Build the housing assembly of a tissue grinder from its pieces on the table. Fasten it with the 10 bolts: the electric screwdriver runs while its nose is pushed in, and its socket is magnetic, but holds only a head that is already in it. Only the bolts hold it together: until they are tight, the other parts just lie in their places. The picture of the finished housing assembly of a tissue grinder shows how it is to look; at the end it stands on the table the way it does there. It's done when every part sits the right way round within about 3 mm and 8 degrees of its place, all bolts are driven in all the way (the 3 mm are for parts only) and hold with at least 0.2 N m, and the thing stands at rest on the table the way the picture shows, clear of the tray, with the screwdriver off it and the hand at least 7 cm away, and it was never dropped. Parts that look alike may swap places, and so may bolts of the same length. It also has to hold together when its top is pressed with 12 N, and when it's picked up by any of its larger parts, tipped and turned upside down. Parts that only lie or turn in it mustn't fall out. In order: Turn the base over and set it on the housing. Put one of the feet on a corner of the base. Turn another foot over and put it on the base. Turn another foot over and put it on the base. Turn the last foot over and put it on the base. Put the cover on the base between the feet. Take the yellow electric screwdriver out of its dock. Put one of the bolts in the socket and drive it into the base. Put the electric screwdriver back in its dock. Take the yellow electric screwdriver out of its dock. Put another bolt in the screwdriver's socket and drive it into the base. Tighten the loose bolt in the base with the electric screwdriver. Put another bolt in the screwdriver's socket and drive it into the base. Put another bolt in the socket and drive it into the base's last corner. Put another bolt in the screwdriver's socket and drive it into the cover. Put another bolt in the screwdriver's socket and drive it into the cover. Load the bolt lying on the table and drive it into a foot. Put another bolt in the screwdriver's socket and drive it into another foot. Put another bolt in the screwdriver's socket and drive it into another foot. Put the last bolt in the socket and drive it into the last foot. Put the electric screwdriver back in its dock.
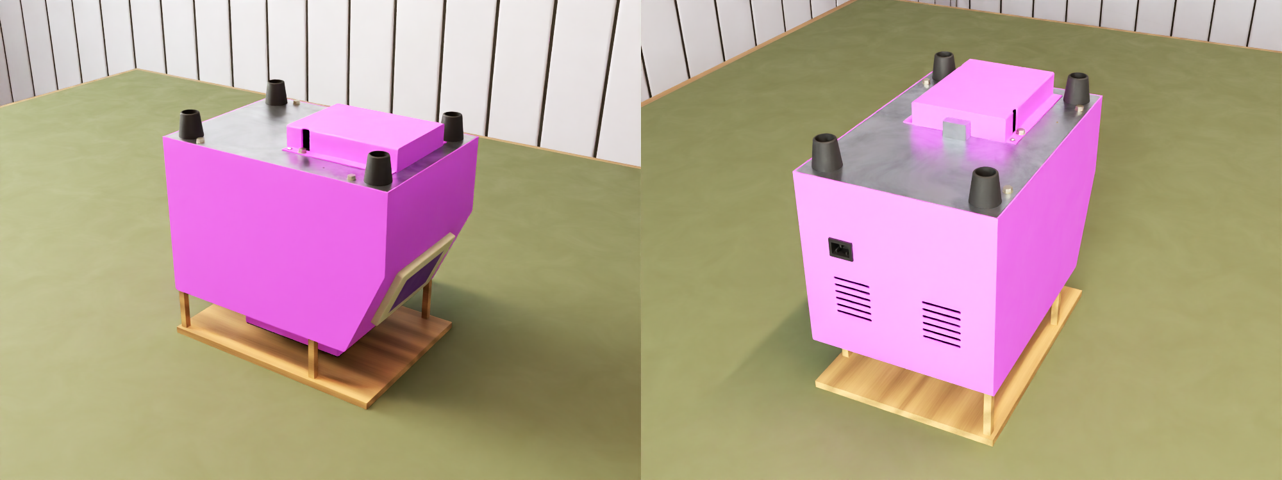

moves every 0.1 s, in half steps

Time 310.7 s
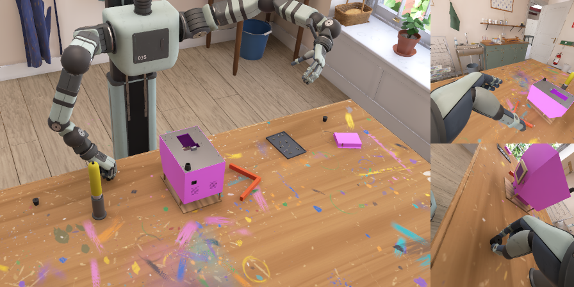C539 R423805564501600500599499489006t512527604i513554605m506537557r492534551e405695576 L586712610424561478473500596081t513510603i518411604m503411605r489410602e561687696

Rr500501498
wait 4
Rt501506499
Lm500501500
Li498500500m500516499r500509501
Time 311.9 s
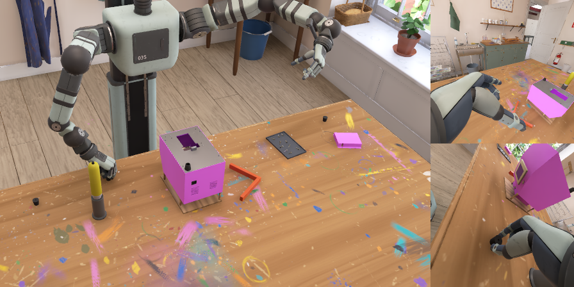C539 R423805564501600500599499489006t513527605i513554605m506537556r492535550e405695576 L586712610424561478473500596062t513510603i514411604m504460577r491464577e561687696

hold
Lm500501494r500501494
Lr500499496
hold
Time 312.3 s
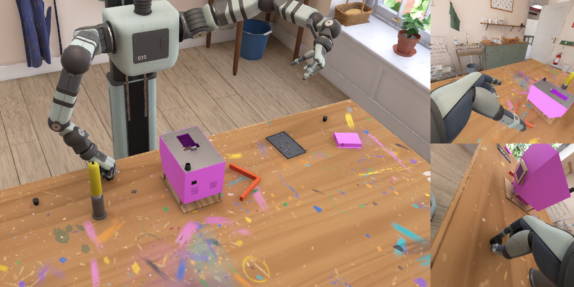C539 R423805564501600500599499489006t513527605i513554605m506537556r492535550e405695576 L586712610424561478473500596061t513511603i513411604m505464563r491467557e561687696

hold
hold
hold
Lm500500499
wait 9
R500494502 L494500501t500497501i500503501
R498484502 L486502498504498502500t500494501i500506501
R502468502502500500500 L475504493509496505500t500491501i500509501
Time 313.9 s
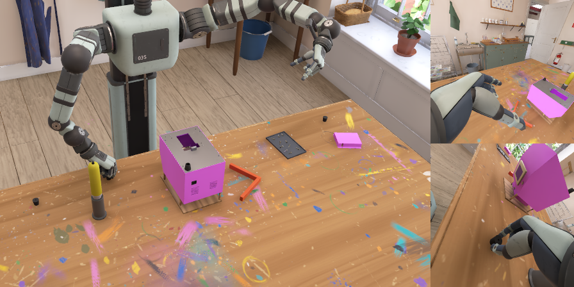C539 R423803564501600500599499489006t513527605i513554605m506537556r492535550e405693576 L585713609424561479472499596056t513508604i513415605m505464562r491466556e561686696

R508450503504500496500 L460508486511492507500t500490500i500510500
R518434502509502489500 L446514480515490510500t500489500i500510500
R532424503514504480500 L435518477520488514500t500489500i500510500
R547422503519504474500 L431522473520486516500t500489500i500510500
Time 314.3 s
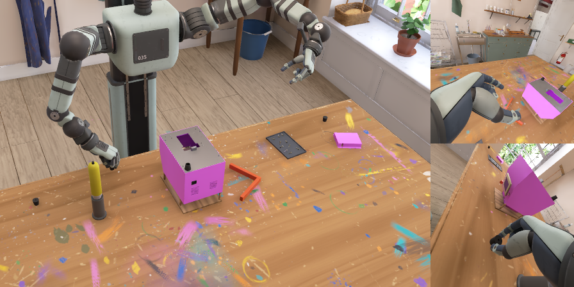C539 R428790564509599506599492488006t513527605i513554605m506537556r492535550e404684580 L574716605420557480466486593036t513494605i513428605m505464562r491466556e559682698

R555426504523504471500t501506498 L433522471520486516500t500489500i500510500
R561428504525504467500 L433522471518486516500t500498500i500503500
R565428503524504465500 L433522473516486518500t501487498i501514498m500500498r500500498
R563430505525506467500 L431520475516486520500t502474493i503527492m501500497
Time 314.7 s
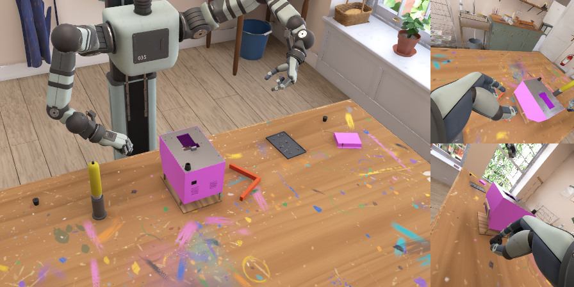C539 R442774565531592523594472482006t513527604i513554605m506537556r492535550e397680581 L560721598416549479460469586021t513485604i513438605m505464562r491466555e558679697

R563430507525506467500 L433522475516486520500t504463485i505536484r500500497
R563430507522506465500 L433522475515484523500t499507502i498491503m500500502r500500501
R563432507522504463500 L433524473513484523500i497481506
R565434507524504463500e469528489 L433522475511486523500
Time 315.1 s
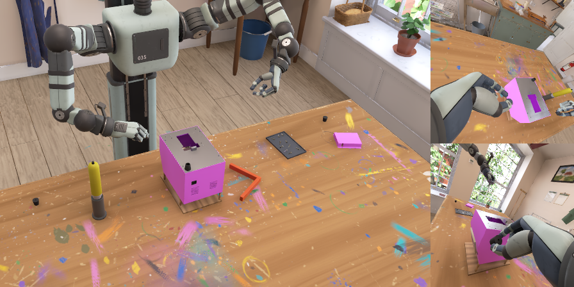C539 R457759567554576536584454472006t513527604i513554605m506537556r492535550e392681581 L545726592411537474457452577007t513475603i513446604m505464562r491466555e558680694

R567436507524506463500 L431522475509486525500
R569442507524506461500e484546482 L431522475507486525500
R575450508526506457500e489566475 L431522477507484525500
R581458509527508455500e497588472 L431522475505484526500
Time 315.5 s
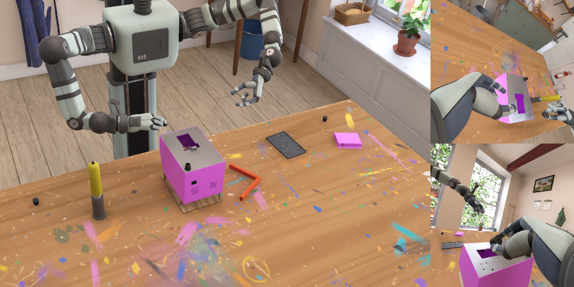C539 R473745569574550546567439459006t513527604i513554605m506537556r492535550e388691577 L530730586409522466460440569018t513482605i513440605m505464562r491466555e559682690

R586466511527508453500e517604472 L431524475503484526500
R584474511525508455500e532612476 L435524477503486526500
R576480510524506457500t501506499e539610486 L442520480500488522500
R561486509518506466500e540594494 L454516485500490518500e501520470
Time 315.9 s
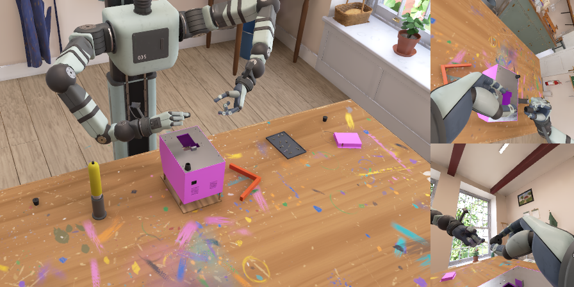C539 R492738570586514549543430443006t513527604i513553605m506537556r492535550e393713573 L517735580410505457465431564018t513482605i513440605m505464562r491466555e560686683

R543490509512504477500 L469510491499492512500
R523494508507502487500e520540502 L481506496501496506500
R509490505503502494500
hold
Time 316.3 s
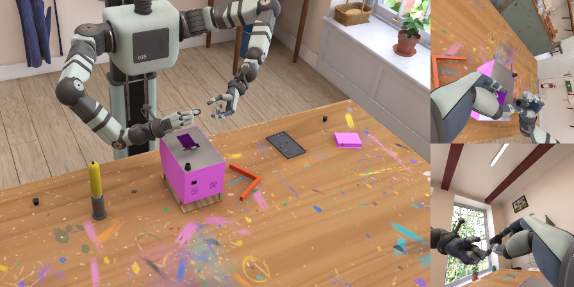C539 R498736571588500547533429438006t513526605i513553605m506537556r492535550e398722573 L512736578412500453467429563018t513482605i513440605m505464562r491466555e560688680

R498500502
hold
hold
L498498502
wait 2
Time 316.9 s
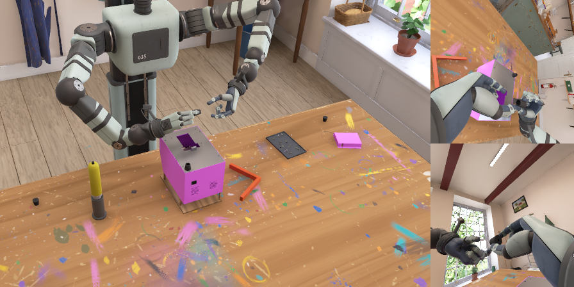C539 R498736571588500547533429438006t513526605i513553605m506537556r492535550e398722573 L512736578412500453467429563018t513482605i513440605m505464562r491466555e560688680

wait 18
Rt500507498
hold
hold
hold
hold
hold
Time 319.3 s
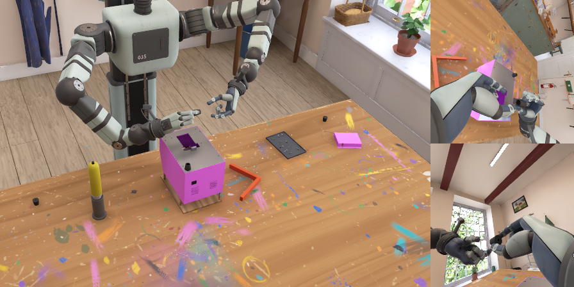C539 R498736571588500547533429438006t513527605i513554605m506537556r492535550e398722573 L512736578412500453467429563018t513482605i513440605m505464562r491466555e560688680

hold
L494498501
L488498497
L477500492498498502500
L464500488
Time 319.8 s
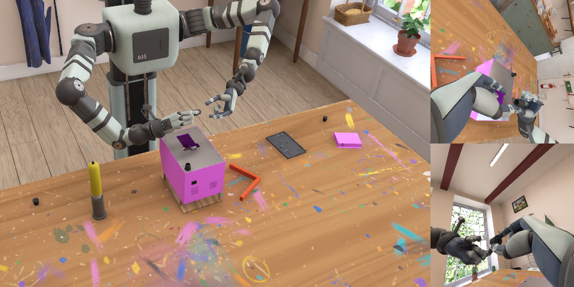C539 R498736571588500547533429438006t513527605i513554605m506537556r492535550e398722573 L510736577412499453467429563018t513482605i513440605m505464562r491466555e560688678

L458498484
L460498484
L468498487
R498498502 L481498494
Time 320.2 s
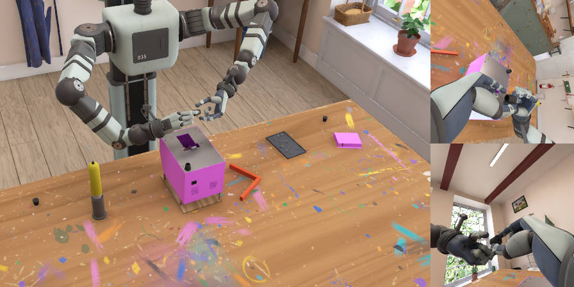C539 R498736571588500547533429438006t513527605i513554605m506537556r492535550e398722573 L502736574412499453467429563018t513482605i513440605m505464562r491466555e557687672

L492498499
L496500500
hold
hold
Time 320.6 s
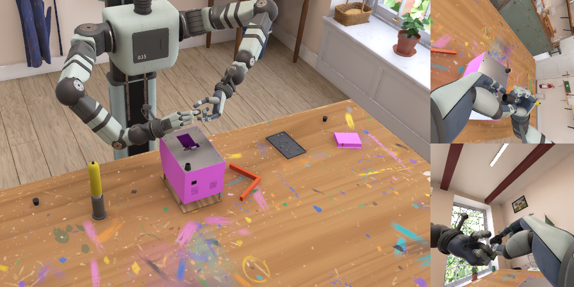C539 R498736571588500547533429438006t513527605i513554605m506537556r492535550e398722573 L501736573412499453467429563018t513482605i513440605m505464562r491466555e557687671

Lt500495500i500502500
Lt500494500i500504500
Lt500494500i500504500
Lt500495500i500504500
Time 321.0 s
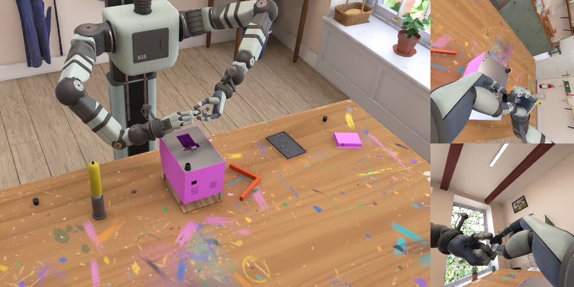C539 R498736571588500547533429438006t513527605i513554605m506537556r492535550e398722573 L501736573412499453467429563011t513477605i513443605m505464562r491466555e557687671

Lt500495500i500504500
Lt500499500i500504500
Rt501506499 Lt500501499i500505500
Li500505500
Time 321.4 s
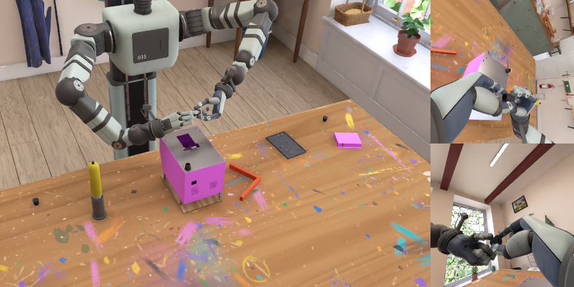C539 R498736571588500547533429438006t513527605i513553605m506537556r492535550e398722573 L501736573412499453467429563008t513476605i513447606m505464562r491466555e557687671

Lt500497500i500501500
L498498502t501492499i501504499m500500499r500500499
Lt501491498i501504498m500500497r500500497
Li501506498
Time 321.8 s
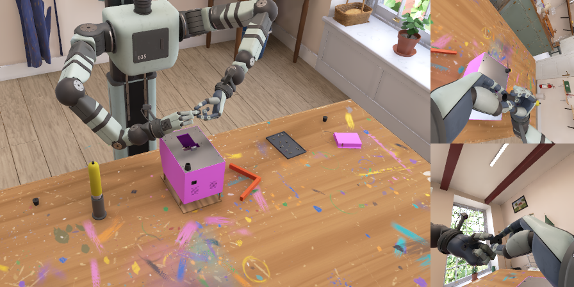C539 R498736571588500547533429438006t513527605i513554605m506537556r492535550e398722573 L501736573412499453467429563006t513474604i513448605m505464560r491466553e557687671

Lm500500497r500500498
Lm500500497r500500498
Lt500493499r500500498
Lm500500498
Lr500499498
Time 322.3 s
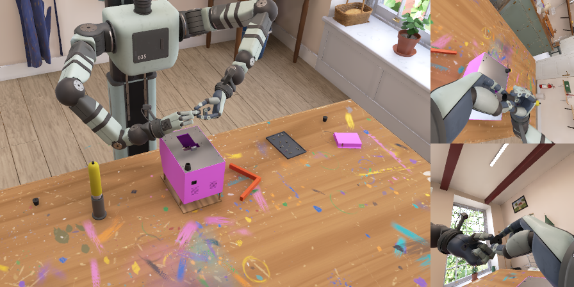C539 R498736571588500547533429438006t513527605i513553605m506537556r492535550e398722573 L501736573412499453467429563006t513474605i513448605m505463557r491466551e557687671

hold
hold
hold
Lt501493498
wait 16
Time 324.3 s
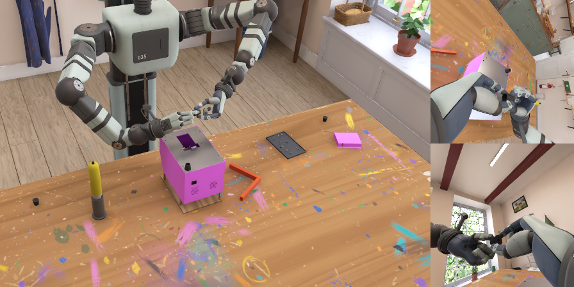C539 R498736571588500547533429438006t513527605i513554605m506537556r492535550e398722573 L501736573412499453467429563006t513474605i513448605m505463556r491465549e557687671

Rt501506498i500495499
Rt501503499i500498499
Rt500499500i501500500
Ri501500500
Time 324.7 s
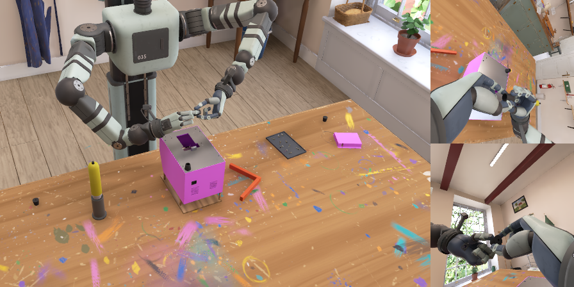C539 R498736571588500547533429438007t513526605i513555605m506537556r492535550e398722573 L501736573412499453467429563006t513474605i513448605m505463556r491465549e557687671

Rt500499500i500501500
Rt500499500
Rt500498500i500502500
Rt500494500i500505500m500500501r500500501
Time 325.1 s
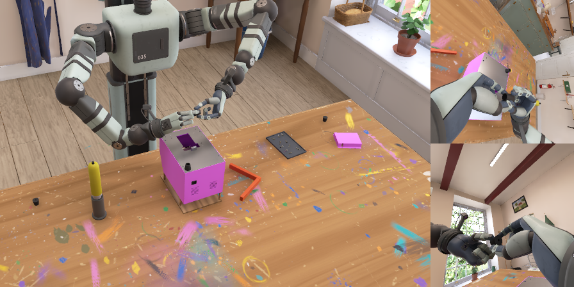C539 R498736571588500547533429438010t513524605i513557605m506537556r492535550e398722573 L501736573412499453467429563006t513474605i513448605m505463556r491465549e557687671

Rt500491500i500508500m500500503r500499503
Rt500492500m500500504r500499504
Rm499500504r500499504
hold
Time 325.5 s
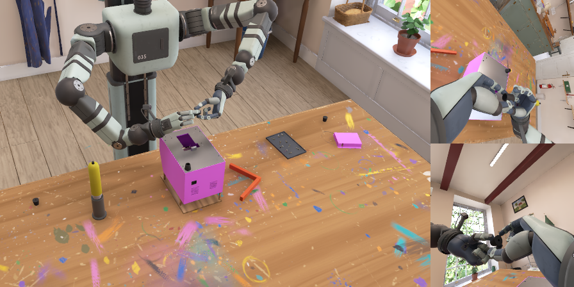C539 R498736571588500547533429438022t512516605i513564605m505537561r492534554e398722573 L501736573412499453467429563006t513474605i513448605m505463556r491465549e557687671

Rm500500502r500500502
hold
Rm500500501
L500498502t501493498
L500498504
R498498500 L507498505
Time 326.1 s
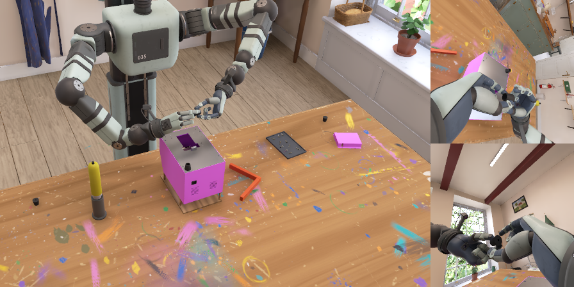C539 R498736571588500547533429438023t512515605i513564605m505537562r492534555e398722573 L501736573412499453467429563006t513474605i513448605m505463556r491465549e557687671

R494498501e494508501 L513498509500502498500
R485498496e480512502 L519500504503508492500
R475500489 L522500500506518485500
R460498480 L519500490508528477500
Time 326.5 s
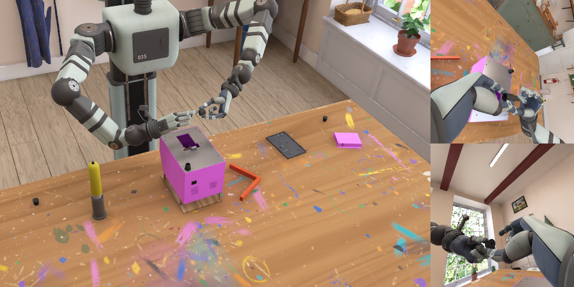C539 R494736569588500547533429438023t512515605i513564605m505537562r492534555e394723573 L506737574408507461468430564006t513474605i513448605m505463556r491465549e557685672

R449500475500500504500 L516504480511538469500
R440498468499502510500 L513504472510544465500
R436496465500502516500 L511504471508546461500
R434496465500502522500 L509504471504546459500
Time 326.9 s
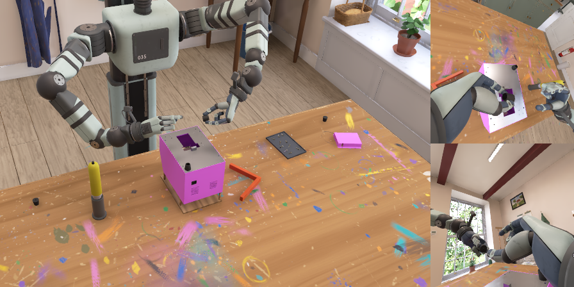C539 R482736562589508546539433437023t512515605i513564605m505537562r492534555e383718574 L509739568407535493471434569005t513474605i513448605m505463556r491465549e548680661

R434496465501504524500 L509502471500546460500
R436496463501504526500 L509504473496546460500
R438496462501504528500e441464527 L509504473494546460500
R438496462503504528500 L509506473490546461500
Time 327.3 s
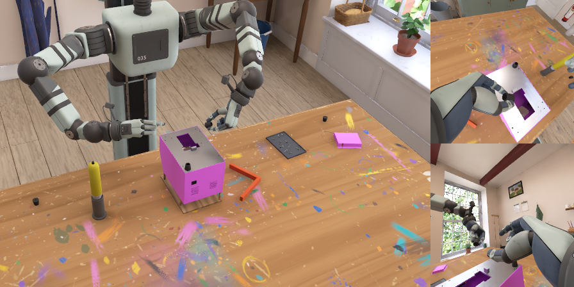C539 R470737554587523543548441435023t512515605i513564605m505537562r492534555e369709579 L511741563421558519477443579005t513474605i513448605m505463556r491465549e535680647

R436498465505502526500 L507506475486546463500
R438496464505502526500 L507504475482546464500e453512455
R438500462505504528500 L508508477480546464500
R438498462505504526500 L508508477476546466500
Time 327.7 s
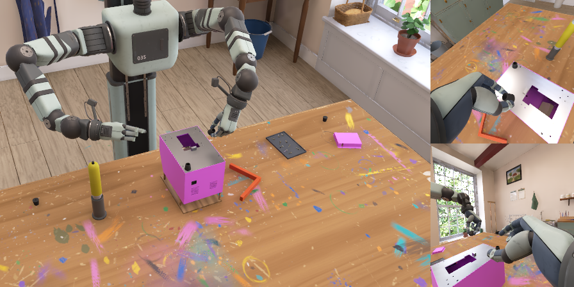C539 R454737544581540543558455432023t512515605i513564605m505537562r492534555e360702585 L514743557454582534496460592005t513474605i513448605m505463556r491465549e524682638

R438500464507502525500 L508508479475546471500
R438498462509502525500e484486516 L510506479471546473500
R439496460509504525500 L508508481469546475500
R440496462511504525500 L508508481465546478500
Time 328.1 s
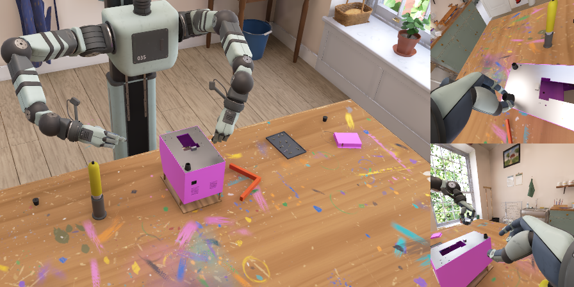C539 R440738535574551544563471428023t512515605i513564605m505537562r492534555e355698589 L516746551483595525523479595005t513474605i513448605m505463556r491465549e520684635

R440496462511502525500 L510508481464546480500
R438496462513502523500 L510512485466540484500
R437498460513502523500 L509518487470536487500
R444500464512502521500 L507524491477526492500
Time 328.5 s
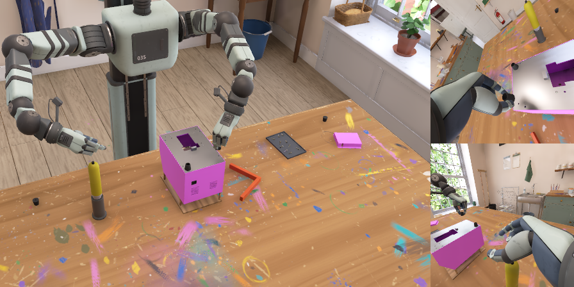C539 R426738526565559548565489425023t512515605i513564605m505537562r492534555e357695589 L519749547499600505549497587005t513473605i513448605m505463556r491465549e520685634

R453500471512502519500 L504528498485518496500
R464500480510502515500 L502526502
R477498488505500510500 L502518502498502500500
R488498497 L500510504498500500500
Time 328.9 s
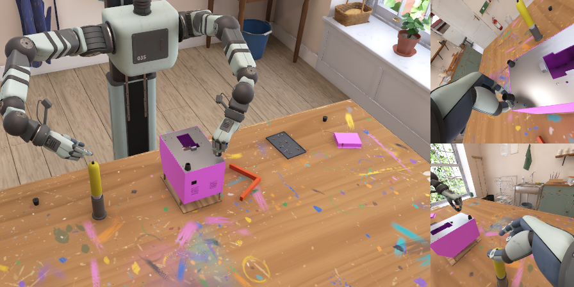C539 R419738521560561551565500424023t512515605i513564605m505537562r492534555e360696587 L519754546500600500553500585005t513473605i513448605m505463556r491465549e521688633

R496498502
hold
L500498504
hold
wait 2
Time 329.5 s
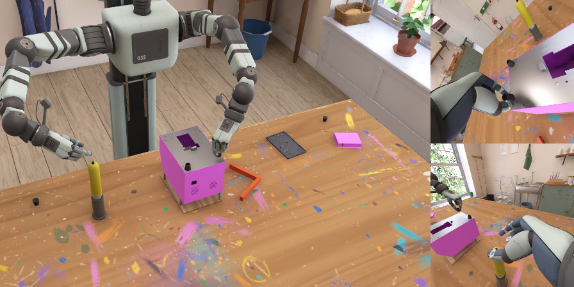C539 R418738521560561551565500424023t512515605i513564605m505537562r492534555e360696586 L519754546500600500553500585005t513473605i513448605m505463556r491465549e521688633

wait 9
Lt500494499
hold
hold
Li501507498
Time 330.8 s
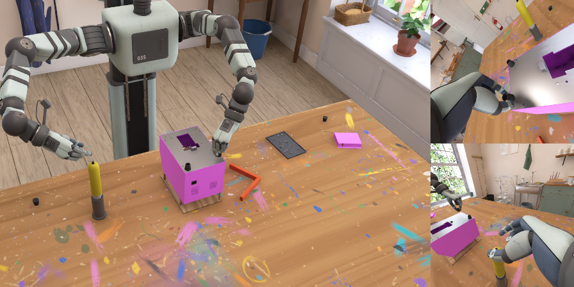C539 R418738521560561551565500424023t512515605i513564605m505537562r492534555e360696586 L519754546500600500553500585006t513474605i513448605m505463556r491465549e521688633

hold
Lt501494498
hold
hold
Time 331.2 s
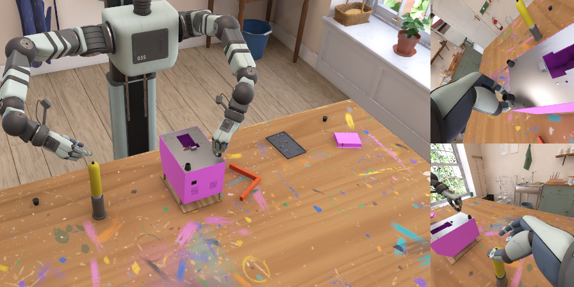C539 R418738521560561551565500424023t512515605i513564605m505537562r492534555e360696586 L519754546500600500553500585006t513474605i513448605m505463556r491465549e521688633

hold
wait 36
L502502504
L503508506498500502500
L505516506496500502500
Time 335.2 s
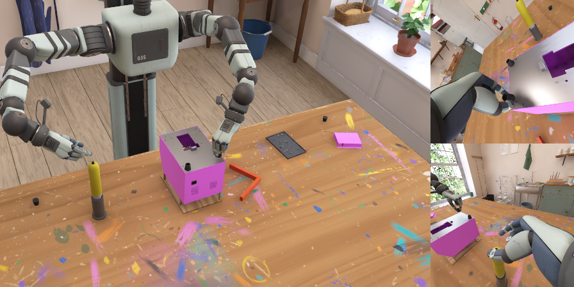C539 R418738521560561551565500424023t512515605i513564605m505537562r492534555e360696586 L520755546500600499553501585006t513474605i513448605m505463556r491465549e521689633

L505522506
L503520506498500500500
L500512504t500494499i501506499
L500506504t500498499i500503499
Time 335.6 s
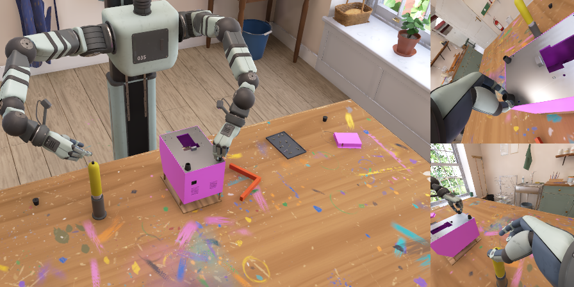C539 R418738521560561551565500424023t512515605i513564605m505537562r492534555e360696586 L520759546499600498553502585006t513474605i513448605m505463556r491465549e522690633

L500502504t500501500i500500499
Li500499500
Li500499500
Lt500501500i500499500
Lt500502500i500498500
Lt500506500i500494500m500500501r500500501
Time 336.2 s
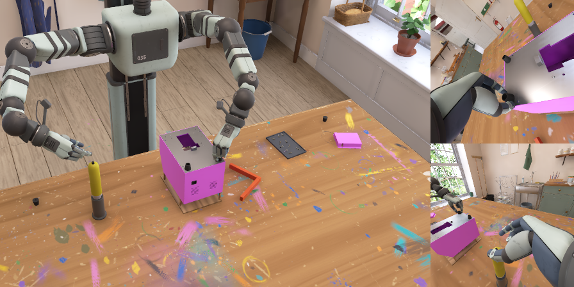C539 R418738521560561551565500424023t512515605i513564605m505537562r492534555e360696586 L520760546499600498553502585010t513477605i513445605m505463556r491465549e522690633

Lt500507500i500493500m500501503r500501503
Lr500501504
Lm500500504r500501504
Li499499500m500499503
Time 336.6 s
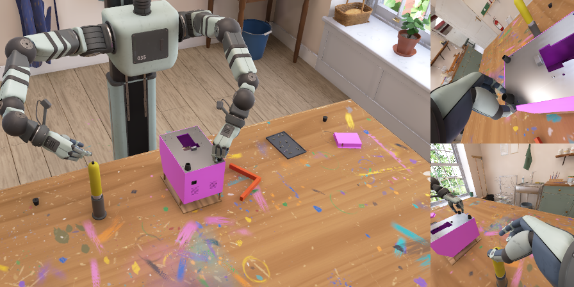C539 R418738521560561551565500424023t512515605i513564605m505537562r492534555e360696586 L520760546499600498553502585018t513483605i513439605m505464560r491466553e522690633

Lr500500502
hold
Lm500500501
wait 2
L500490504
L500478504
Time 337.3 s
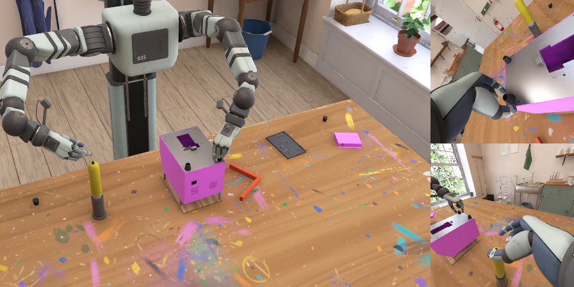C539 R418738521560561551565500424023t512515605i513564605m505537562r492534555e360696586 L520759546499600498553502585019t513483605i512438605m505464562r491466555e522690633

L500456504
L503438506
L503436506
L501450506
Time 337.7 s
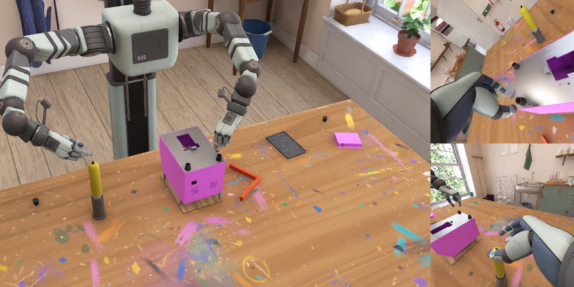C539 R418738521560561551565500424023t512515605i513564605m505537562r492534555e360696586 L521747546499600498553502585019t513483605i512438605m505464562r491466555e522685635

L500470504
L500488504
hold
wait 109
Lt500499500
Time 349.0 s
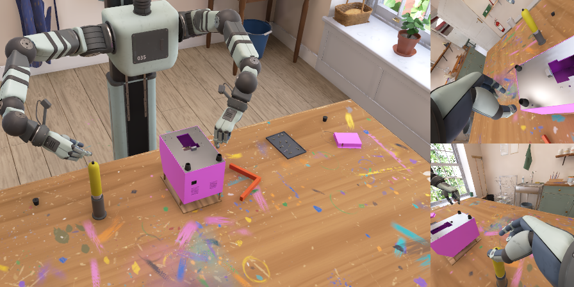C539 R418738521560561551565500424023t512515605i513564605m505537562r492534555e360696586 L521745546499600498553502585019t513483605i512438605m505464562r491466555e522684636

L505500510i500501500
L512502517500496502500
L526508531500492502500
L541514546500488500500
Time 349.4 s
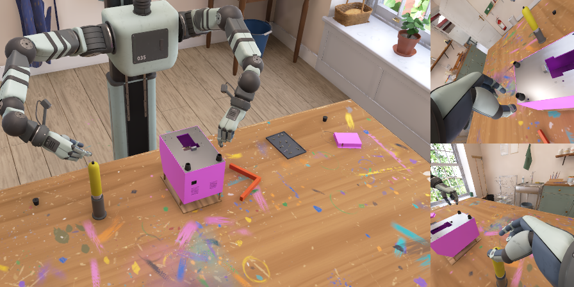C539 R418738521560561551565500424023t512515605i513564605m505537562r492534555e360696586 L524746551498600498550503587018t513482605i512439605m505464562r491466555e523681638

L553520561500486498500
L562524572500482500500
L568526575500480500500
L570526575500480500500
